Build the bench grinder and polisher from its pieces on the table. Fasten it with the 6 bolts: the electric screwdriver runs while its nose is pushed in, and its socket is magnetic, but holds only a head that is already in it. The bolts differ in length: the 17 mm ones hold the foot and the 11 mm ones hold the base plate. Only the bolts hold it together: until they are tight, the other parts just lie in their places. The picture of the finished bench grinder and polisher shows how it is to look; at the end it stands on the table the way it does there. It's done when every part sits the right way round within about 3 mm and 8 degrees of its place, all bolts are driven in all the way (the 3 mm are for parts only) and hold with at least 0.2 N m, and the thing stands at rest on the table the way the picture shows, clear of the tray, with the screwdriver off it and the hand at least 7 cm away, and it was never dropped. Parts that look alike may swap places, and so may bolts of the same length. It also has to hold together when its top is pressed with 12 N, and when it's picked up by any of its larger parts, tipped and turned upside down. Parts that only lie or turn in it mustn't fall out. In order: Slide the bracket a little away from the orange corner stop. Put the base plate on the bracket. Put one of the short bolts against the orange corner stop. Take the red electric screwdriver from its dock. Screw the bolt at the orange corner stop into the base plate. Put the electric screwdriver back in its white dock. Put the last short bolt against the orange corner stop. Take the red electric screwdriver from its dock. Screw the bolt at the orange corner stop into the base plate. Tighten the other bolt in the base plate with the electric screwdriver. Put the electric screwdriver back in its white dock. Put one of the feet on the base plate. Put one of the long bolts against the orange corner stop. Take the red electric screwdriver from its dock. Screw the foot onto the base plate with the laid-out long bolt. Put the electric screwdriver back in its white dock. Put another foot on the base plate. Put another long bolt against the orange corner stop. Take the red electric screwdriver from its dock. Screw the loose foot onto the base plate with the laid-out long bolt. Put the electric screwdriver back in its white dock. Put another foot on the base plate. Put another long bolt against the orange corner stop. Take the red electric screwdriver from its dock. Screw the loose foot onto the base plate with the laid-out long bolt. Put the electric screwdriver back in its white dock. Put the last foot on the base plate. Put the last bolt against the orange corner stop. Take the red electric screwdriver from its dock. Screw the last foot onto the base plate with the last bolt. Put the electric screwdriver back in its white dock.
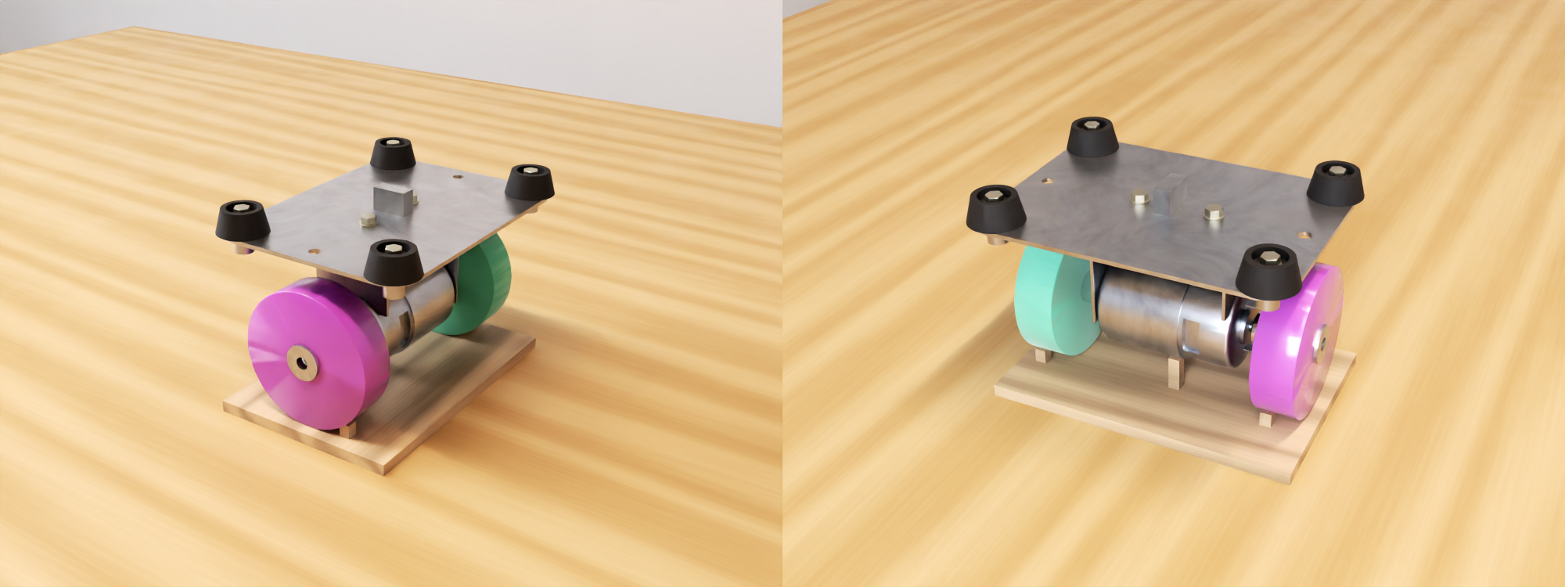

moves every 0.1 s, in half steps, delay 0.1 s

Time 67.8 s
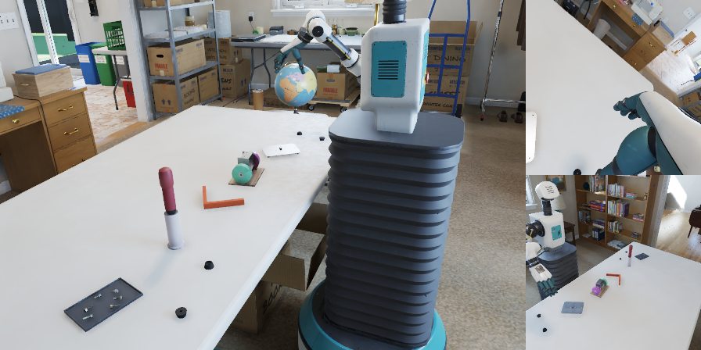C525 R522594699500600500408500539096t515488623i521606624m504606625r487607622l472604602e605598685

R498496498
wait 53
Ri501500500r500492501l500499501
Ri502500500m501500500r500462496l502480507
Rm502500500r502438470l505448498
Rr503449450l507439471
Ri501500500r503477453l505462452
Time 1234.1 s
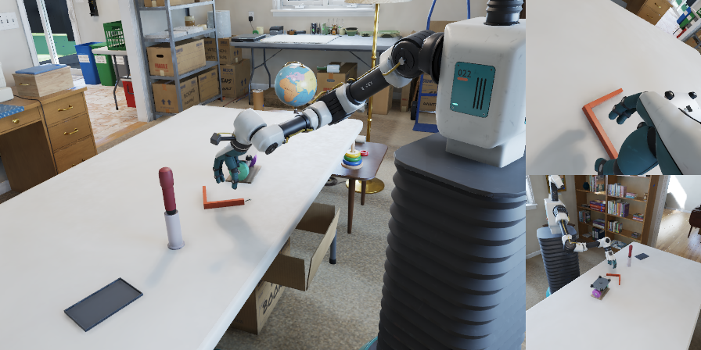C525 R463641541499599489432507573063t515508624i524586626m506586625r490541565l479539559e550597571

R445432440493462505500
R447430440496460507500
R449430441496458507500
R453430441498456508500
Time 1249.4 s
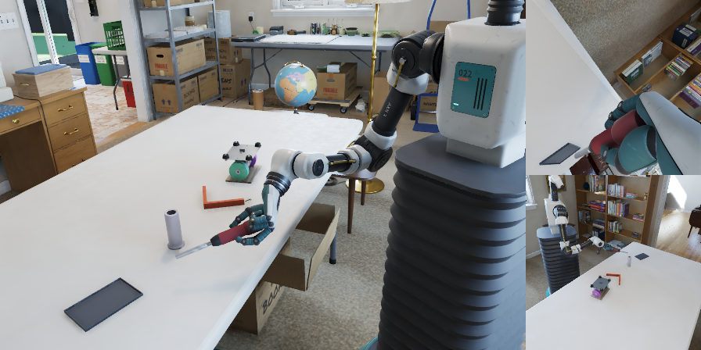C525 R480645474410527467543558430022t515530624i524566625m506569625r490543556l478542550e578625549

hold
hold
R502496500
hold
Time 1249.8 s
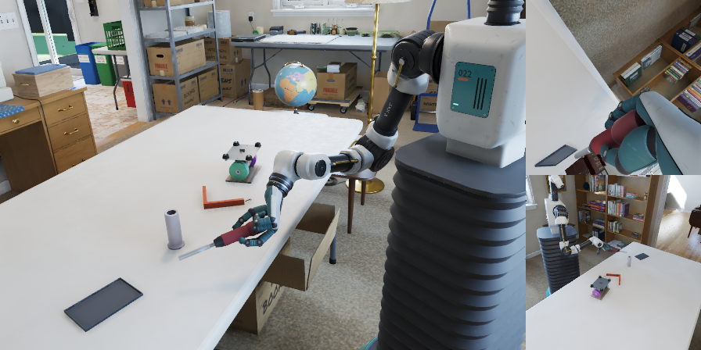C525 R481645474410527466543558431022t515530624i524566625m506569625r490543556l478542550e578625549

B499499500
B496498500
B491495500
B486492500
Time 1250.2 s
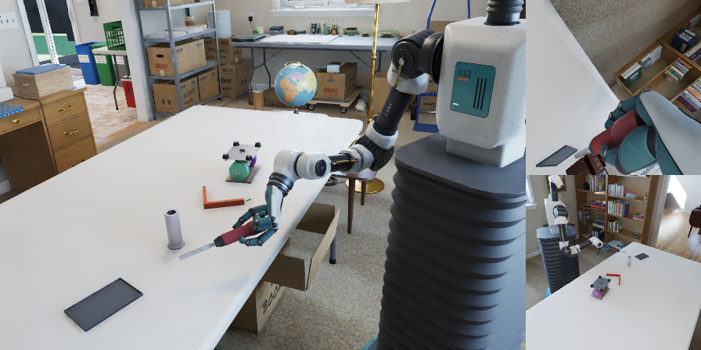C525 R481645475410527467543558431022t515530624i524566625m506569625r490543556l478542550e579624551

R504494503500500502500 B481490500
B476487500
B472485500
B468482500
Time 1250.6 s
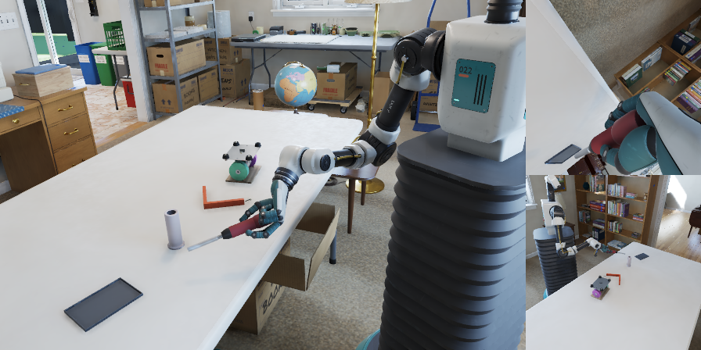C525 R486645486410527467543558431022t515530624i524566625m506569625r490543556l478542550e584624561

B465481499
B462479499
B459477500
B456476500
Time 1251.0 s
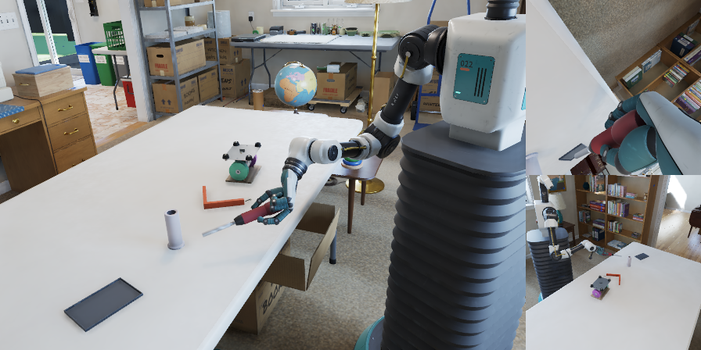C525 R494645503410527467543558431022t515530624i524566625m506569625r490543556l478542550e591625578

B454475500
B452473499
B452473499
Rt500518494 B452474500
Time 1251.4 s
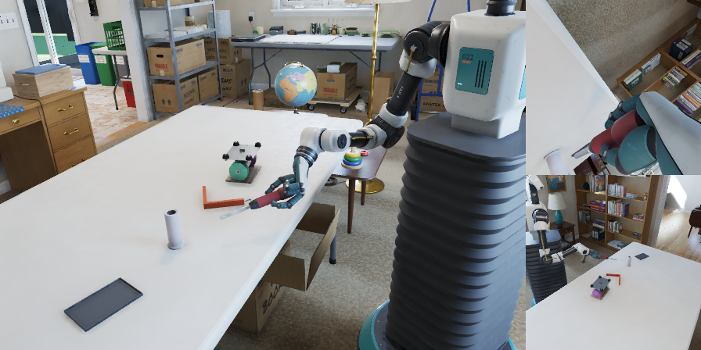C525 R503645525410527467543558431022t515530624i524566625m506569625r490543556l478542550e601625600

B453474500
B453474500
B454474499
B456476499
